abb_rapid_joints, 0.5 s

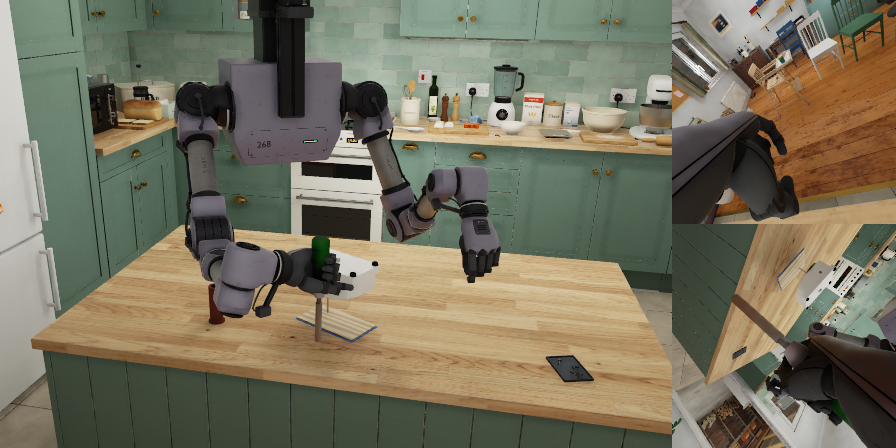R joints 38 3 58 -105 104 -9, 573 -20 375, 42 90 -14, -88 36 -32, 0, tips 33 78 94, 26 110 122, 5 36 69, -11 31 66, -25 27 67. L joints 12 15 120 23 -94 -3, 500 300 311, 0 0 -100, -97 26 0, 16, tips 15 -25 109, 23 -68 110, 5 -43 74, -11 -40 66, -27 -37 59. Torso joints 581. Base. Camera 1626 -444 901, -88 33 -33, 34 94 1
T_ROB_R: MoveAbsJ [37.8,2.6,58.0,-104.6,104.2,-8.8], vmax, fine, tool0;
T_ROB_R: g_MoveTo 0.0;
T_ROB_R: Set_thumb [32.5,78.2,94.5];
T_ROB_R: Set_index [26.4,109.9,121.6];
T_ROB_R: Set_middle [5.0,36.1,68.6];
T_ROB_R: Set_ring [-10.5,31.3,66.1];
T_ROB_R: Set_little [-24.7,27.4,67.4];
T_ROB_L: MoveAbsJ [12.2,15.4,120.4,22.8,-94.3,-3.4], vmax, fine, tool0;
T_ROB_L: g_MoveTo 15.7;
T_ROB_L: Set_thumb [15.2,-24.9,108.6];
T_ROB_L: Set_index [22.8,-67.9,109.9];
T_ROB_L: Set_middle [5.0,-43.4,74.1];
T_ROB_L: Set_ring [-11.3,-40.1,65.6];
T_ROB_L: Set_little [-27.0,-37.3,59.4];
Set_torso [580.8];
Set_base [0.0,0.0,0.0];

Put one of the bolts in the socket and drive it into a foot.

T_ROB_R: MoveAbsJ [38.0,2.5,57.9,-104.9,104.3,-8.6], vmax, fine, tool0;
T_ROB_R: Set_thumb [32.6,78.0,93.7];
T_ROB_R: Set_index [26.4,110.4,120.8];
T_ROB_R: Set_middle [5.0,42.8,57.9];
T_ROB_R: Set_ring [-11.5,40.2,48.5];
T_ROB_R: Set_little [-27.2,37.7,45.0];
T_ROB_L: MoveAbsJ [12.4,15.3,120.3,22.8,-94.2,-3.4], vmax, fine, tool0;
T_ROB_L: g_MoveTo 16.1;
T_ROB_L: Set_thumb [15.6,-24.9,108.6];
T_ROB_L: Set_index [22.9,-67.9,109.9];
T_ROB_L: Set_middle [5.0,-43.4,74.2];
T_ROB_L: Set_ring [-11.4,-40.1,65.7];
T_ROB_L: Set_little [-27.2,-37.1,58.9];
Set_base [5.6,0.1,-0.2];
